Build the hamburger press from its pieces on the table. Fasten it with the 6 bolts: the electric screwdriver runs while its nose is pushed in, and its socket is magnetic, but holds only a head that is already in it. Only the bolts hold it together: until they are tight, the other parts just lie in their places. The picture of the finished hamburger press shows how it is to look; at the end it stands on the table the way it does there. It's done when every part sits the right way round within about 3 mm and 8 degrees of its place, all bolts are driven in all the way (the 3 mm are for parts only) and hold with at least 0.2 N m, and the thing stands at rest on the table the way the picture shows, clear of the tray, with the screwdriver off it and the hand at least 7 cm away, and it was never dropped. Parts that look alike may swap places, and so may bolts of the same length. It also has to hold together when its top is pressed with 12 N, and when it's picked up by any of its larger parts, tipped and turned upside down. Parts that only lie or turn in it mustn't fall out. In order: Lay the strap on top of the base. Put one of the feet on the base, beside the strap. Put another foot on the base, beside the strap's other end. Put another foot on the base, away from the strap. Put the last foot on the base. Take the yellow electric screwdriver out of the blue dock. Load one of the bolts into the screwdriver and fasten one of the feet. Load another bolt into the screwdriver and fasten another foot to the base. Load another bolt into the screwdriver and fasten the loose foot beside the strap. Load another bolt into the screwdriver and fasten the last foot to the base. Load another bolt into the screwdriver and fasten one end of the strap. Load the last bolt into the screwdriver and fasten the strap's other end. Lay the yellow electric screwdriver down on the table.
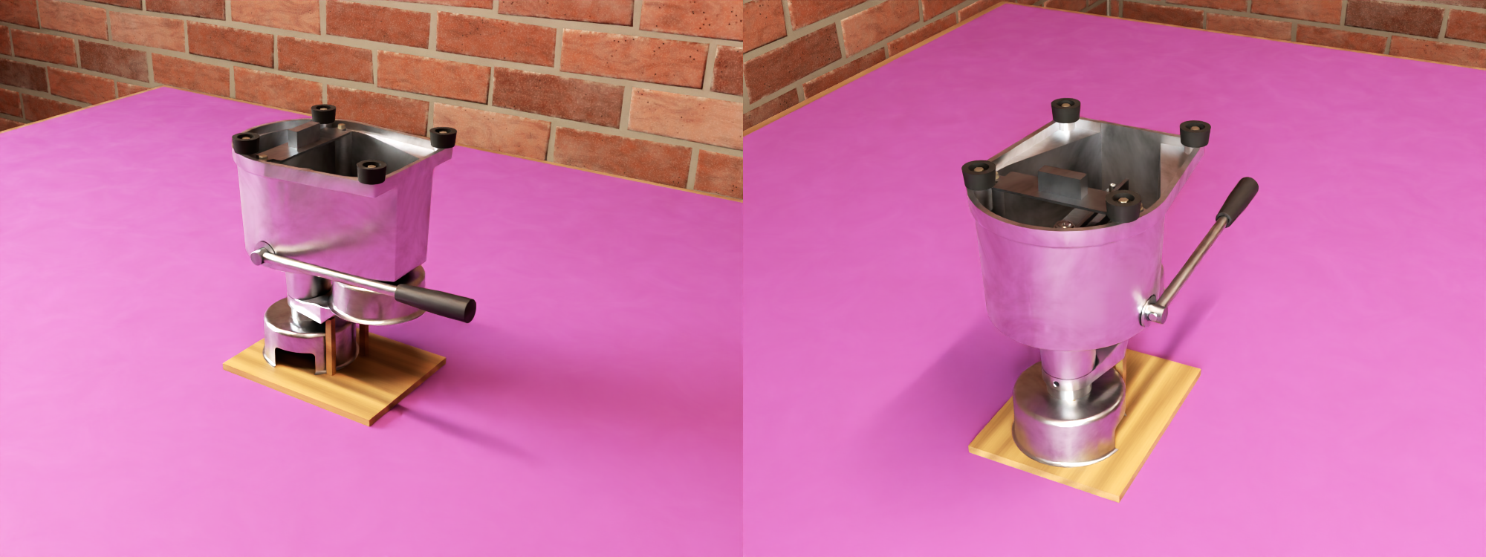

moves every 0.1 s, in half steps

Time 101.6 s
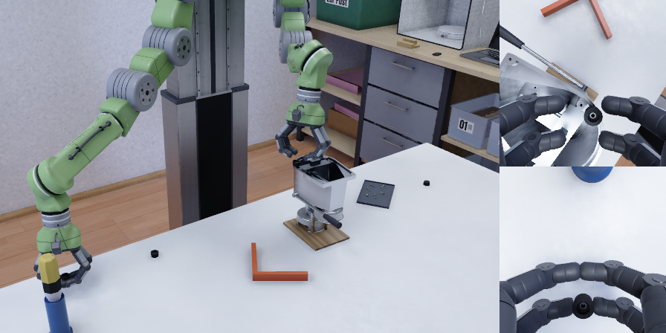C527 R397701500505598481404500472000t518492630i518504630m482515630r482485630e429612576 L534654569490598480411500545032t518524631i518476630m482476631r482524630e535607657

R580460525506482499500 L580476536503508501500e515502509
R589462531507480501500 L590488542503508501500
R591460535507478501500 L592498541503508501500e515508509
R593464539509476500500 L591512544504510500500
R593462539511476499500 L590518542504510500500
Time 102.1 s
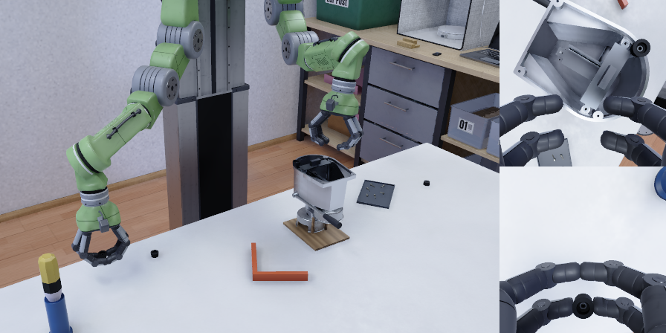C527 R419691508507599487411500455000t518492630i518504630m482515630r482485630e441614588 L557652578487598483415498552034t518525631i518475630m482475631r482525630e539608660

R594466540511476499500 L588528543503508501500
R595466538511476499500 L586536544503508501500
R597468539511476499500 L585544545503508501500
R596470537513476499500 L582548544502506499500
R596472537513476499500 L578548545500506500500
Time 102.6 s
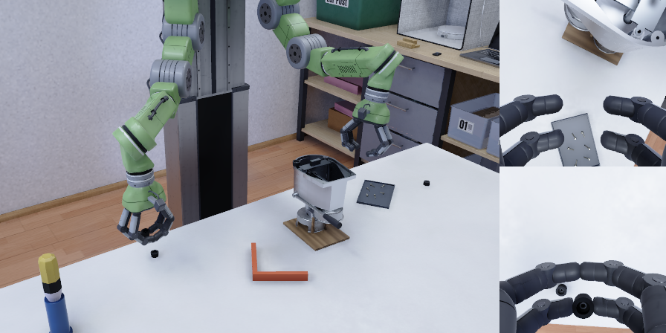C527 R444683518507600498422504437000t518492630i518504630m482515630r482485630e449611596 L579662589484598486419495558034t518525631i518475630m482475631r482525630e544611660

R596474537512476497500 L577548548500506500500
R598472536510476498500 L576548551499506498500
R598468536510476498500e519492509 L576546551501506497500
R596466537508478498500 L575542551500506496500
R596464537505478497500 L575540553498506496500
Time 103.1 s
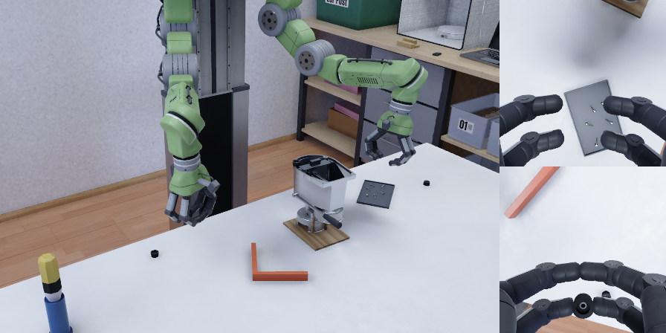C527 R470675528507600507437509423000t518492630i518504630m482515630r482485630e455609600 L599674602483598487422494563034t518525631i518475630m482475631r482525630e551615660

R595460538505478497500 L576540555498506496500
R593458539503478497500e516488506 L576542555498506496500
R592456541500480496500e515496509 L576542555498506496500
R590454542500480496500e515504509 L576540555498506496500e544508500
R589452545498478496500 L576540555500506496500
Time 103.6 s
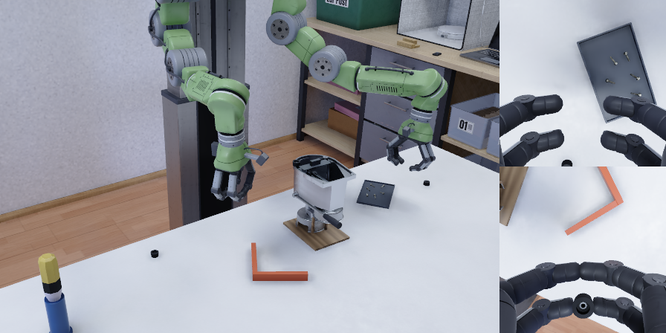C527 R494664538507599508453510412000t518492630i518504630m482515630r482485630e459606604 L619686616483597486426496567034t518525631i518475630m482475631r482525630e561619660

R585452546496478495500e515500509 L575542553498506496500
R581456551495478494500 L567542550498506496500e552498502
R582458554494478492500e511502510 L559538547498504496500
R582462559494478492500e513508509 L548524537500504496500e541486503
R580474564494476492500 L530520528
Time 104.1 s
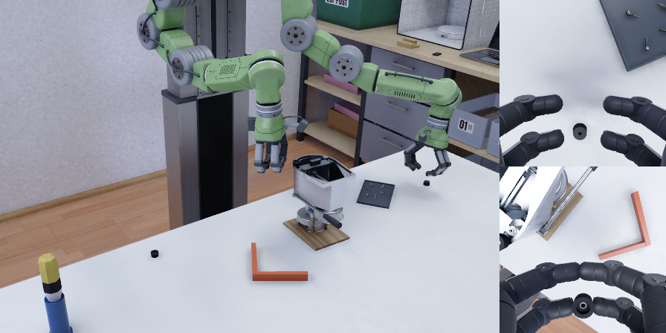C527 R516653551510599503472506404000t518492630i518504630m482515630r482485630e461607608 L636697629483597486430498571034t518525631i518475630m482475631r482525630e575619661

R579478567493476490500 L519504513500502496500
R575492571496476491500
R572500575496476491500 L498498501
R570508575496476491500
R563512574498476490500
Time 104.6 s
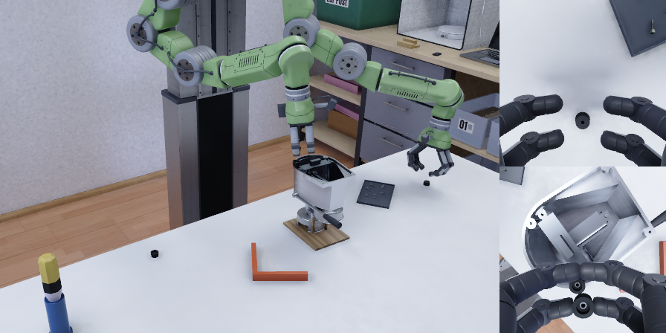C527 R537651570516599500494501400000t518492630i518504630m482515630r482485630e464608611 L639697631484598486430499572034t518525631i518475630m482475631r482525630e577617662

R555512567498480492500
R541510556499484494500
R527508540500490496500
R513504523500494496500
R504502509
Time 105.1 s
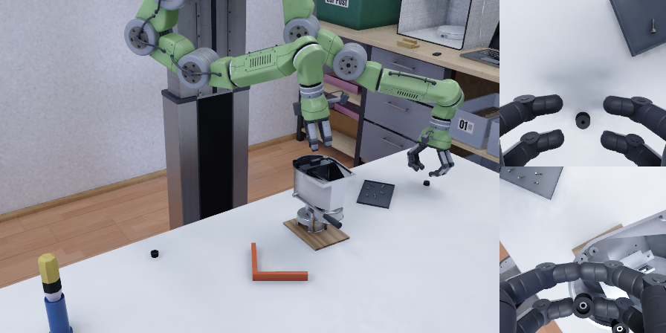C527 R547653582520598501507500400000t518492630i518504630m482515630r482485630e465610613 L639697631484598486430499572034t518525631i518475630m482475631r482525630e577617661

hold
hold
hold
hold
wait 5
R504502500
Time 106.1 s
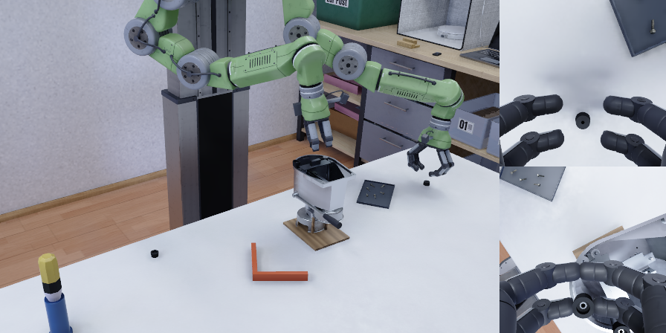C527 R548653583521598501507500400000t518492630i518504630m482515630r482485630e465610613 L639697631484598486430499572034t518525631i518475630m482475631r482525630e577617661

R521510502
R535518504501500502500e534510489
R541526503
R534526502
R516520501
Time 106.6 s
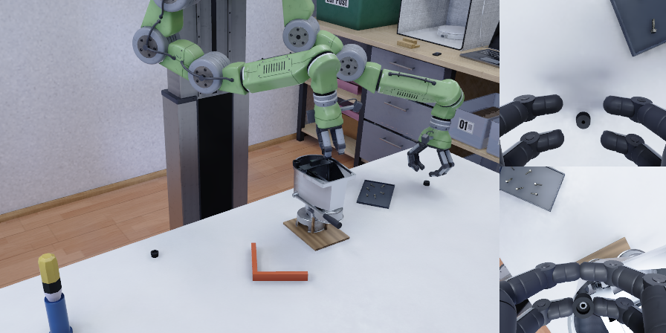C527 R556659583519598502507501400000t518492630i518504630m482515630r482485630e473612610 L639697631484598486430499572034t518525631i518475630m482475631r482525630e576618662

R501514502
R494508501
R496504500
R498500501500500500500
R498500501
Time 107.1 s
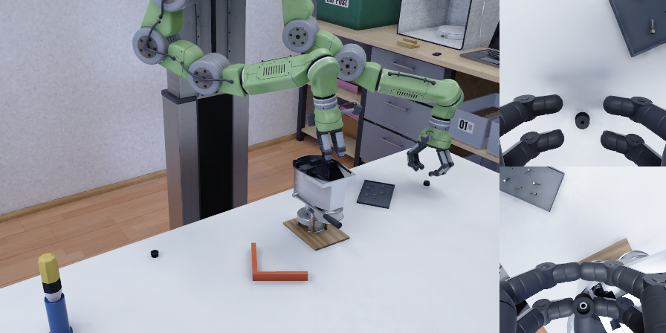C527 R556661583520598502507501400000t518492630i518504630m482515630r482485629e473613610 L639697631484598486430499572034t518525631i518475630m482475631r482525630e576618662

hold
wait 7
Rt500505497
Rt500500498i500498497m500495497r500504498
Rt500491500i500510500m500502500r500498500
Rt500486502i500518501m500506501r500494501
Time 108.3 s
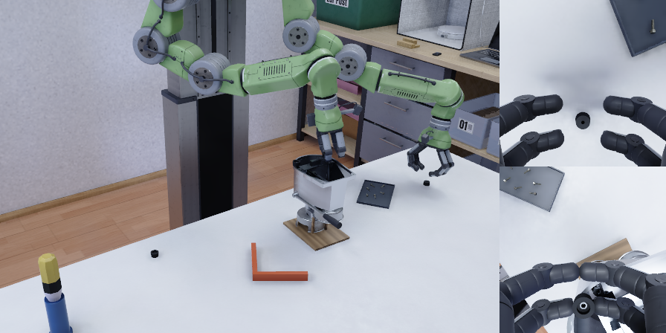C527 R556661583520598502507501400003t518488629i518507629m482517630r482484629e473613610 L639697631484598486430499572034t518525631i518475630m482475631r482525630e576618662

Rt500487503m500507501r500493502
Rt500493501r500493502
Rm500503500r500497501
Ri500502500
hold
Rm500499500
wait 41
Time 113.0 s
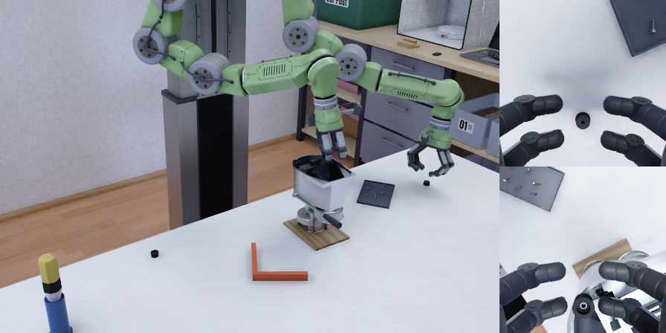C527 R556661583520598502507501400028t518478631i518522631m482522630r482477631e473613610 L639697631484598486430499572034t518525631i518475630m482475631r482525630e576618662

L498502501t500499500i500501500m500501500r500499500
L498512501
L498522501
L497532503
L497536503
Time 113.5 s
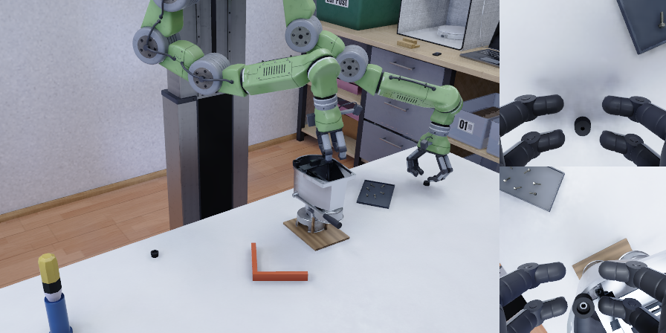C527 R556661583520598502507501400028t518478631i518522631m482522630r482477631e473613610 L639703631484598486430499572033t518524631i518476630m482476631r482524630e578619661

L496530502
L496522502
L498512501
L498508501
L498504501
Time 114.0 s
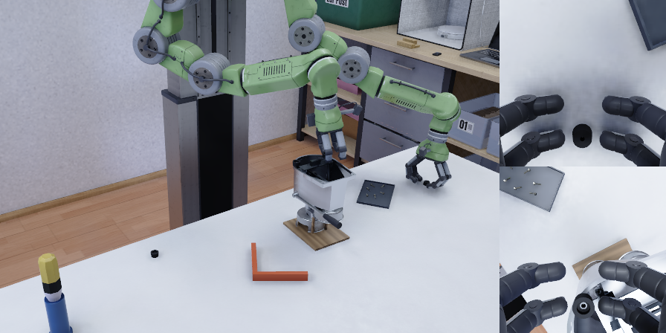C527 R556661583520598502507501400028t518478631i518522631m482522630r482477631e473613610 L639708631484598486430499572033t518524631i518476630m482476631r482524630e579620661

hold
hold
L497498499t500496500i500504500m500504500r500496500
L497500499i500505500m500505500r500495500
Lt500496500m500505500
Lt500497500i500505500m500505500r500495500
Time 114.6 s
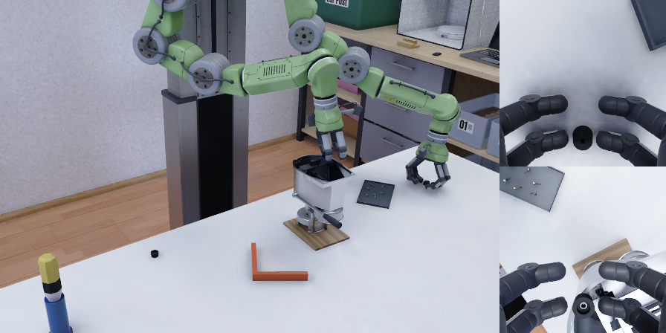C527 R556661583520598502507501400028t518478631i518522631m482522630r482477631e473613610 L639709631484598486430499572025t518520631i518480630m482480630r482520630e579620661

Li500505500m500505500r500495500
Lt500498500m500505500r500495500
Lt500497500i500505500m500505500r500495500
Lt500496500i500505500m500499500r500501500
Lt500496500m500499500r500501500
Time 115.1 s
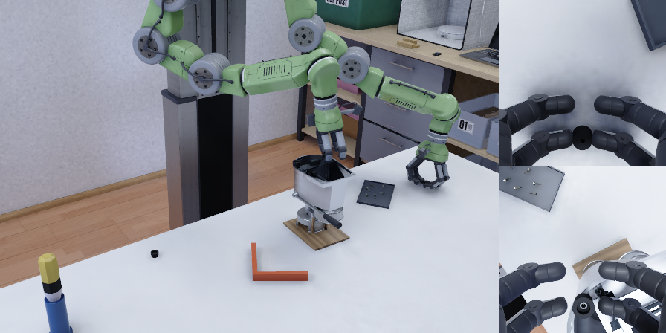C527 R556661583520598502507501400028t518478631i518522631m482522630r482477631e473613610 L639709631484598486430499572014t518516631i518486630m482484631r482516631e579620661

Lt500496500i500505501
Lt500496500i500505500
Lt500496500i500505500
Lt500496500i500505500
Lt500496500i500504500
